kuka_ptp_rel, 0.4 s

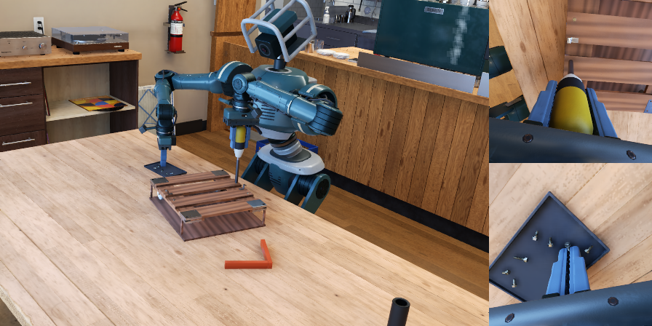R joints 71 67 -89 125 -105 81 89, 353 -264 15, 1 0 -100, -50 -86 0, 2. L joints 104 45 -82 124 -72 98 -31, 338 145 218, 0 -1 -100, 92 -38 0, 35. Torso joints 302. Base. Camera 1506 1363 803, -65 -66 -36, -73 68 8

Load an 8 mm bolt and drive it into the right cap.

R: PTP_REL {A1 0.09, A2 0.04, A3 0.08, A4 0.06, A5 0.13, A6 0.11, A7 -0.01}
R: GRIP(0.0)
L: PTP_REL {A1 -6.73, A2 -1.12, A3 7.55, A4 -0.02, A5 -2.20, A6 4.93, A7 1.44}
L: GRIP(0.0)
SET_torso({t1 -0.9})
